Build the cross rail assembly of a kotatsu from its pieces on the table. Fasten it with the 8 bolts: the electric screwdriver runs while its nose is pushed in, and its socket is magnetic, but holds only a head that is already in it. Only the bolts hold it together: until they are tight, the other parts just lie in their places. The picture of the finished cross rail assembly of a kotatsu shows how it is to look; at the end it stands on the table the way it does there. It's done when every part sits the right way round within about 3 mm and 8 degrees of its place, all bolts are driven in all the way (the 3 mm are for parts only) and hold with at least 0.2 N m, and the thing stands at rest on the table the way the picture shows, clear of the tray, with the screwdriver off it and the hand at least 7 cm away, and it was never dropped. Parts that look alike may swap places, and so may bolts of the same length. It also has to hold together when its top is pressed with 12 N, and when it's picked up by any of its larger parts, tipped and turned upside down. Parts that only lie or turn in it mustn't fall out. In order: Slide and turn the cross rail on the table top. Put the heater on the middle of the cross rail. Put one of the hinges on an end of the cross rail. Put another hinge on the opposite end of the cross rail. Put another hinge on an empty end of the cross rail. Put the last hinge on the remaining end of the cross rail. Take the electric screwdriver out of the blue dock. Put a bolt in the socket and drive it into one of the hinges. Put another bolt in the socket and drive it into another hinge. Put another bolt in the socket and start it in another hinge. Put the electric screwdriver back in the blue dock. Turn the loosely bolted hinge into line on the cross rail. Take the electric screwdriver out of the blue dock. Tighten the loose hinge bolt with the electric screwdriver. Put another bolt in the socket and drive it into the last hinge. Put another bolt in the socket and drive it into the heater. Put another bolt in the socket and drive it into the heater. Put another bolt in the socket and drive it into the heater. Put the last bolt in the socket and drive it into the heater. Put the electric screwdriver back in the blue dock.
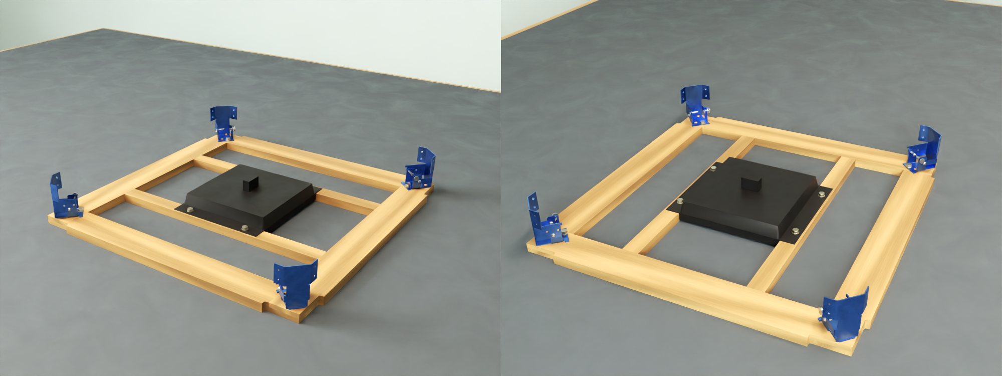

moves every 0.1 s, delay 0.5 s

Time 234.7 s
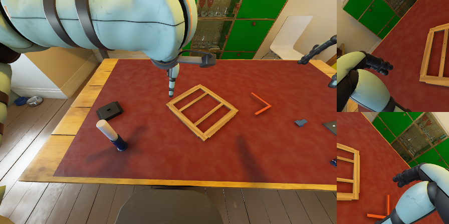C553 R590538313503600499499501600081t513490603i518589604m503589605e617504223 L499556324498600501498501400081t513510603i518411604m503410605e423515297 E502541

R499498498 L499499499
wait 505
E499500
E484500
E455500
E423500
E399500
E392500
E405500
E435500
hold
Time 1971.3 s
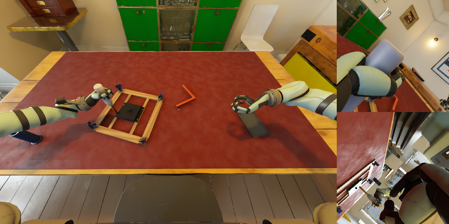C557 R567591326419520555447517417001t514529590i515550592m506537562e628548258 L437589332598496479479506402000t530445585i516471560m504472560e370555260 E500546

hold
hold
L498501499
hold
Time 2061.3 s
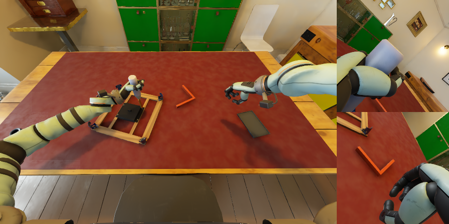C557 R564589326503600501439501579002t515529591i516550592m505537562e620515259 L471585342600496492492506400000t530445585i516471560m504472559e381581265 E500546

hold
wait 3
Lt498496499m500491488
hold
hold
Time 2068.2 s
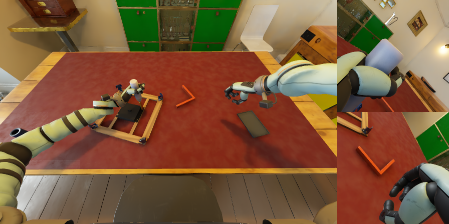C557 R564589326503600501439501579002t515529591i516550592m505537562e620515260 L471591343600496492492507401000t530445585i517471560m505472559e382584265 E500546

hold
L499501499
hold
L500502499
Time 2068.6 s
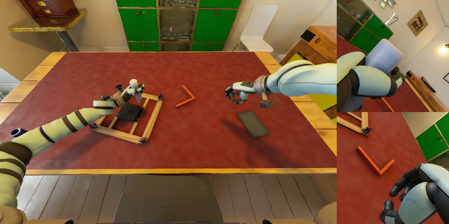C557 R564589327503600501439501579002t515529591i516550592m505537562e620515260 L471591343600496492492507401000t530445586i517471560m505472560e382584265 E500546

hold
L499501499
hold
Lt498496498e498490507
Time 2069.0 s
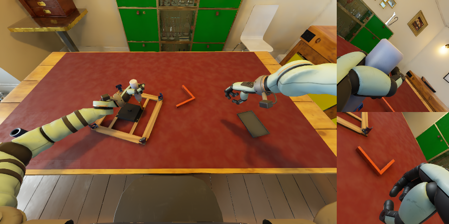C557 R564589327503600501439501579002t515529591i516550592m505537562e620515260 L471591343600496492493507401000t530445586i517471560m505472560e382584265 E500546

hold
L499502500
hold
hold
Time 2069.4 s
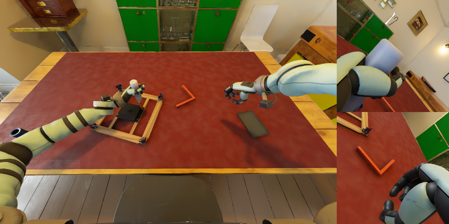C557 R564589327503600501439501579002t515529591i516550592m505537562e620515260 L471591343600496492492507401000t530445586i517471560m505472560e382584265 E500546

L499502499
hold
hold
L499502499
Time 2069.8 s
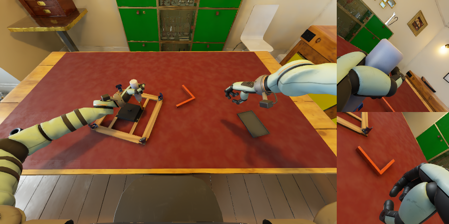C557 R564589326503600501439501579002t515529591i516550592m505537562e620515260 L471591343600496492492507401000t530445586i517471560m505472560e382581266 E500546

Lt498496497
L499502500
L499503500
L499502499
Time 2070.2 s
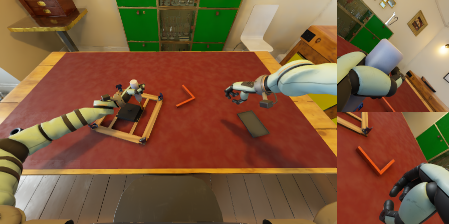C557 R564589326503600501439501579002t515529591i516550592m505537562e620515260 L471592343600496492492507401000t530445586i517471560m505472560e382581266 E500546

hold
hold
hold
L499502499i501492486
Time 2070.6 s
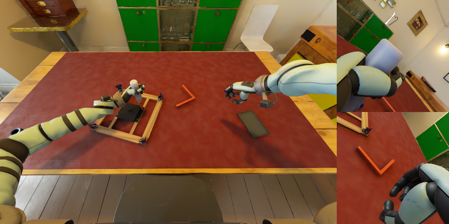C557 R564589326503600501439501579002t515529591i516550592m505537562e620515260 L471592343600496492492507401000t530445585i517471560m505472560e382582267 E500546

hold
Lt498497499e500494505
hold
hold
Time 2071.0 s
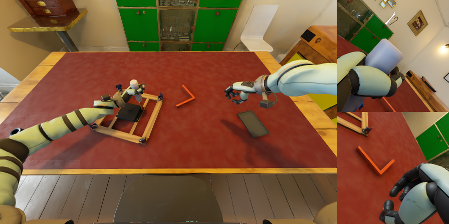C557 R564589326503600501439501579002t515529591i516550592m505537562e620515260 L471592343600497493493507400000t530445585i517470560m505471560e382582266 E500546

hold
hold
hold
hold
